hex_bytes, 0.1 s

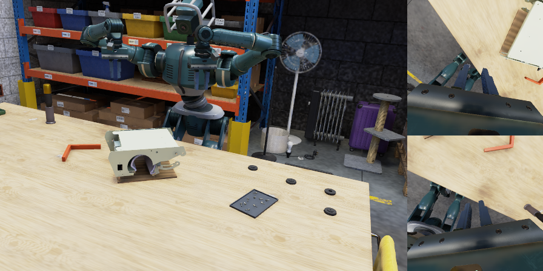R -373 288 1487, 0 100 0, -96 0 -28, 18. L 7 289 1358, 1 100 1, -93 1 -36, 30. Base. Camera 579, 2 35 94, 100 -6 0

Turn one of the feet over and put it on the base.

800800800800800800D71800800800800800800BAA8278E07F1
